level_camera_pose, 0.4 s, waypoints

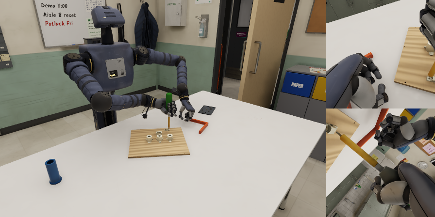R 68 475 1002, 59 7 -80, 79 15 59, 0, tips 36 62 104, 19 34 73, 5 33 72, -9 28 68, -21 27 68. L 127 584 1114, -30 91 -29, -69 1 73, 3, tips 18 -33 107, 18 -60 108, 6 -43 75, -10 -41 66, -22 -39 59. Camera 624, 0 41 91, 100 0 0
R517619500559507420579515559000t500500500i500500500m500500500r500500500l500500500 L532646529470591471431501573003t500500500i500500500m500500500r500500500l500500500

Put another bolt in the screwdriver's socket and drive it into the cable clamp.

R517620500559508420579515559000t498503499i502509483m500512482r497516486l499511477 L532646529470591471431501573004
